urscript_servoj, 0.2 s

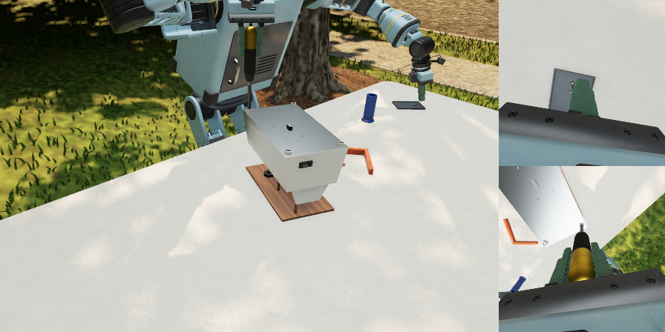R joints 123 61 -74 137 114 -103 115, 307 -241 355, -1 0 -100, -58 -81 0, 31. L joints 51 83 -57 86 73 -55 57, 400 632 42, 16 16 -97, 74 -67 1, 0. Torso joints 456. Base. Camera 1072 -947 620, -63 59 -51, 67 74 1
servoj([2.1401, 1.0631, -1.2930, 2.3861, 1.9933, -1.8018, 2.0110]) # right
rq_move(183) # right
servoj([0.8851, 1.4444, -0.9929, 1.5021, 1.2676, -0.9627, 0.9864]) # left
rq_move(255) # left
set_torso([0.456])
set_base([0.000, 0.000, 0.0000])

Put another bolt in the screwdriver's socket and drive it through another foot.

servoj([2.1295, 1.0682, -1.3000, 2.3951, 1.9781, -1.7920, 2.0108]) # right
rq_move(255) # right
servoj([0.8867, 1.4438, -0.9920, 1.5025, 1.2666, -0.9652, 0.9870]) # left
